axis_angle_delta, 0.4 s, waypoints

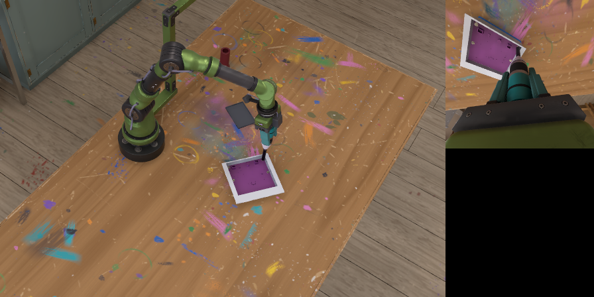R 415 187 171, 19 1 -98, -3 100 0, 39. Camera 841 -889 1657, -29 51 -81, 83 56 6

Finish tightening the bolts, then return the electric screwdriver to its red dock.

position: -0.1 0.0 -1.0; rotation: 0.46 0.68 -0.57 0.1; gripper: 2.9
